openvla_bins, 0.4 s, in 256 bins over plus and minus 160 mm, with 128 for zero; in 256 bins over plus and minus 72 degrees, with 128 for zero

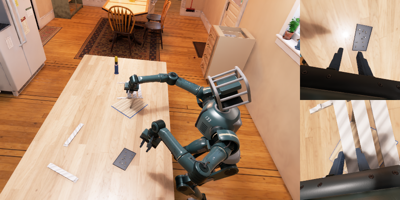R -171 -68 1658, -26 37 89, 97 10 24, 30. L -32 285 1187, -37 70 61, -81 -57 16, 35. Base. Camera 1180, 9 -76 -64

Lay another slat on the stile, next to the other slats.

128 131 127 127 128 128 46 128 128 128 128 128 128 81 128 128 128
